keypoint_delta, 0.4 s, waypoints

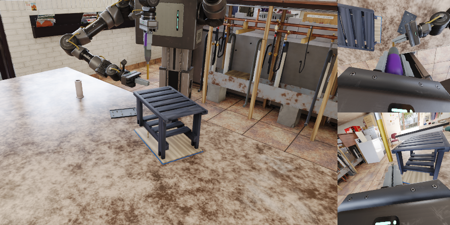R -100 439 1222, 86 9 -50, -50 1 -86, 2. L -93 251 1218, -4 100 -2, -42 0 91, 33. Base. Camera 624, 1 44 90, 100 -3 0

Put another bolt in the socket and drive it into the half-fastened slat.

R501500500498500496502500504 L501504499514501471486501531 B500500500
